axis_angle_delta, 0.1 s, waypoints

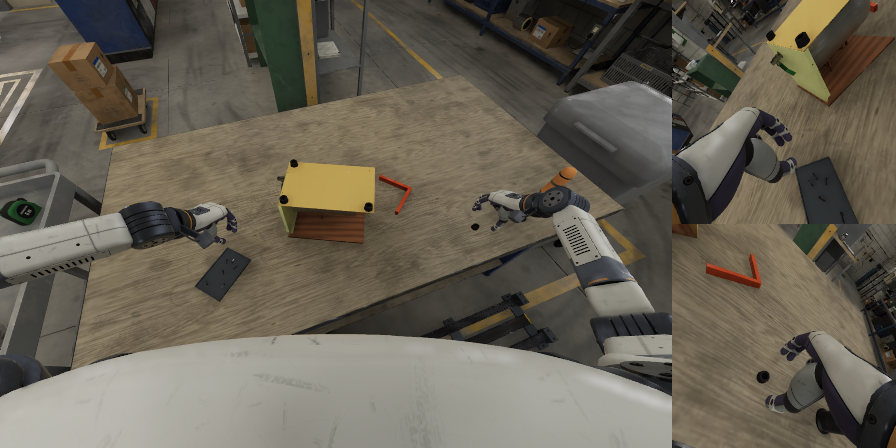R 557 -490 61, 0 0 -100, 94 35 0, 68, tips 15 5 125, 23 90 126, 7 87 126, -10 41 66, -21 39 60. L 450 300 141, 0 0 -100, -94 34 0, 26, tips 15 -26 124, 24 -67 126, 7 -67 125, -10 -40 66, -21 -39 59. Base. Head 0 58. Camera 119 0 719, 53 0 -85, 0 -100 0

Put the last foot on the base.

right position: -0.1 0.1 0.0; rotation: -0.19 -0.18 0.97 0.8; gripper: 4.8; thumb: 0.0 1.1 0.0; index: 0.0 -1.1 0.0; middle: 0.0 -1.2 0.0; little: 0.0 0.0 0.0
left position: 0.0 -0.1 0.1; rotation: -0.58 0.34 0.74 1.0; gripper: 2.6; thumb: 0.0 -0.1 0.0; index: -0.1 0.1 0.0; middle: -0.1 -0.1 0.0; ring: 0.0 -0.1 -0.1; little: 0.0 0.0 0.0
base: 0.0 0.0 0.0
